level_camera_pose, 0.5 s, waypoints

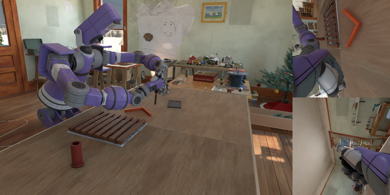R 74 193 1129, 18 -49 85, 97 -6 -24, 0, tips 67 95 80, 21 35 76, 5 29 62, -11 27 57. L 142 355 1242, 61 62 -49, 73 -21 65, 0, tips 18 -40 106, 19 -52 108, 7 -45 63, -10 -43 56. Base. Camera 1237, 1 29 96, 100 -2 0
R519548532518451585597494476000t500500500i500500500m500500500r500500500 L536589561561562451573479565000t500500500i500500500m500500500r500500500 B500500500

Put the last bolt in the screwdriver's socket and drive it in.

R553534542524433570597510476000t497501500i500500497m500501498r500502497 Lt503485491i504515488
